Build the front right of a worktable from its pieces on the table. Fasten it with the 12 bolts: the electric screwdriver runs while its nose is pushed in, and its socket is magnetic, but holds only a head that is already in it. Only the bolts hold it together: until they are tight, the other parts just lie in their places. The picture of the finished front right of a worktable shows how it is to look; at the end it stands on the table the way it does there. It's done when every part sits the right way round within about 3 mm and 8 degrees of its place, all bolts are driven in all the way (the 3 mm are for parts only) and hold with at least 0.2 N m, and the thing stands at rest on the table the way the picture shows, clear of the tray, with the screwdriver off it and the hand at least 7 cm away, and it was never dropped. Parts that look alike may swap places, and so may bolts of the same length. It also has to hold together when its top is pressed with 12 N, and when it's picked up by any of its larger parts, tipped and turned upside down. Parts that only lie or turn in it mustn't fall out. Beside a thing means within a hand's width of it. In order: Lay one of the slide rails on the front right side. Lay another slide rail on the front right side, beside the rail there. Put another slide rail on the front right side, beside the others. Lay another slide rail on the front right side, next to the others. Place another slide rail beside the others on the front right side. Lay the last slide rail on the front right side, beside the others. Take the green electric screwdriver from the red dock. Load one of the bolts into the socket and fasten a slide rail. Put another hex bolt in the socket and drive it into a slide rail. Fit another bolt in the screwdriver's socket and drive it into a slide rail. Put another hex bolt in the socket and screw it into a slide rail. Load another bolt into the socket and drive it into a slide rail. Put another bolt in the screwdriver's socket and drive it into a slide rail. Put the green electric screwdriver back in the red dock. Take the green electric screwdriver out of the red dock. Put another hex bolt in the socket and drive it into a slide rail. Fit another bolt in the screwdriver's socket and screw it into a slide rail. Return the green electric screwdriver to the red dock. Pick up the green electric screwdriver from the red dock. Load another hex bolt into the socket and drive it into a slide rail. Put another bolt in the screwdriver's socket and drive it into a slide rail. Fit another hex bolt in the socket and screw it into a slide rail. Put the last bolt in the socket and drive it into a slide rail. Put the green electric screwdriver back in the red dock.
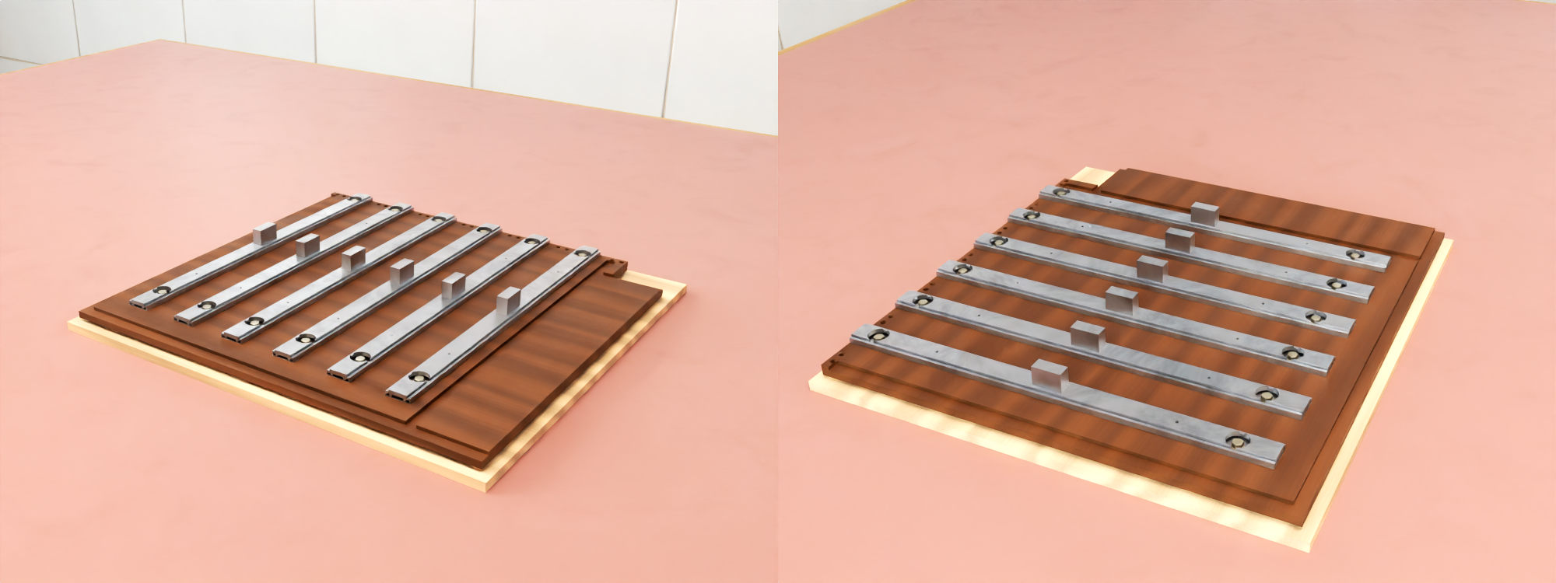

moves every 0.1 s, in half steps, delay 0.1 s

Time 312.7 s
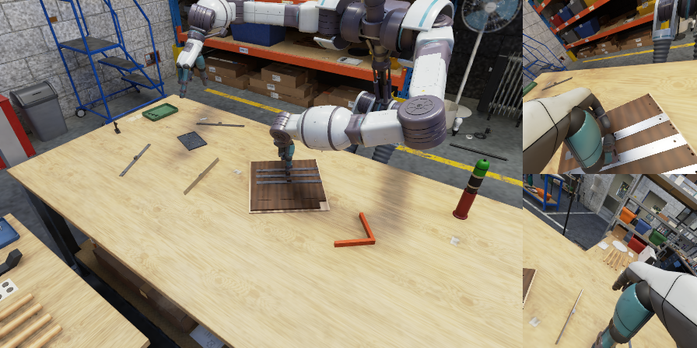C537 R433626552500600500448500415074t522493653i521620655m508555593e466585687 L522701530509599491515489402005t524460633i527424635m509445593e606613450

R501544481502470499500t500511500i500495499 L522436453501474502500e565458468
R503548477502466499500t500511500i500497498 L529442433501464502500
R504554475503464496500t500511500i500496499 L534444421501458502500
R505556476501462497500t500510496i500493500 L536446416502458503500e611462473
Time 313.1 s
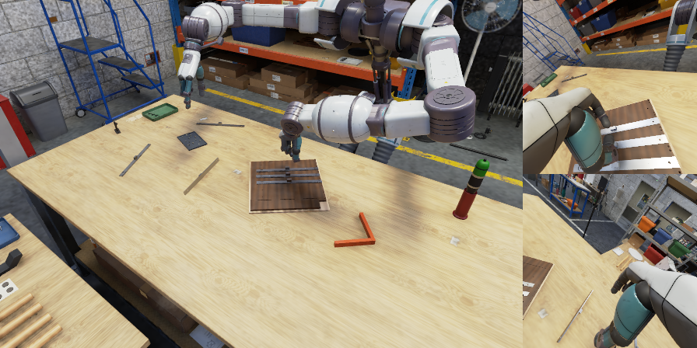C537 R433636548501600502469502405057t522506653i522612655m508555593e465588683 L527687519509599493535490407005t524460633i527424635m509445593e619604444

R503556477501462497500t501510489i500491496 L537448411502458503500
R500554479502462499500t502510485i501490491 L539448410501456502500
R497554479503462498500t502507485i502491486 L539446410501456502500e608462493
R496556477503462498500t501507489i502492484 L537446411501456502500
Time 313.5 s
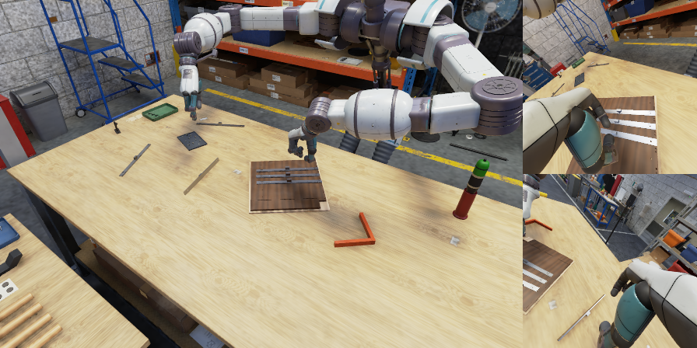C537 R433647543501600503497503400036t523520641i522599649m508555593e462592677 L535675500509600497564492423005t524460633i527424635m509445593e644596440

R500558475503462498500t500508494i502491489e486518450 L535446412501456502500
R503558476503462498500t500510498i502491495 L536448413501458502500
R501556477502462499500t500509500i501490499 L536448413499458503500
R500562479503464498500i501495500 L537456415499458503500
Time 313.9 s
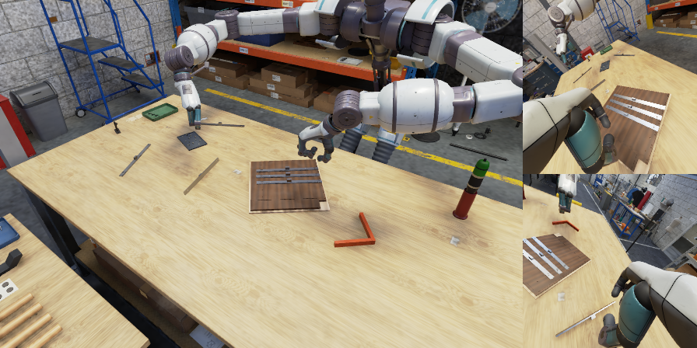C537 R433660538501600506526506403021t524530633i525588635m508555593e459596666 L543664481508600500585494448005t524460633i527424635m509445593e665589440

R499556478504464500500i500495500 L535452414499456503500
R501552477503462501500t500499500i500496500 L535450414499456503500e571476517
R503552477503462501500t500499500e491522439 L533450415497456502500
R503554480504462500500t500501500i500498500 L534446417497458502500
